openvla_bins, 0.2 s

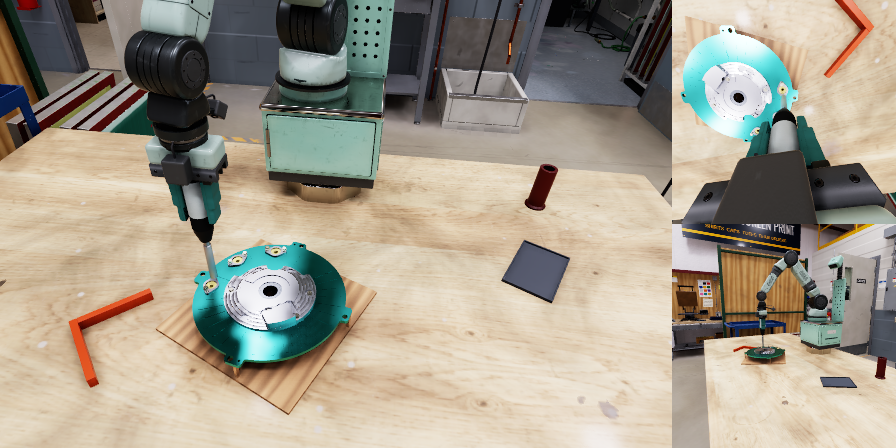R -210 -20 660, -3 78 63, -99 -10 8, 35. Camera 600, 3 -78 -62

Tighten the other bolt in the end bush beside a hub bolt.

128 127 127 128 128 128 0
